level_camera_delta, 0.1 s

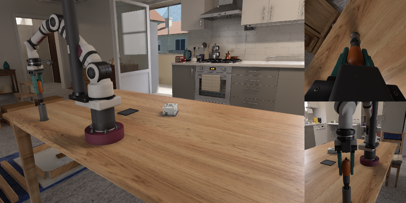R -632 200 1096, 0 100 0, 9 0 100, 34. Camera 372, -1 25 97, 100 3 0

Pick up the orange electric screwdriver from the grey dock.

R501461499500500500490
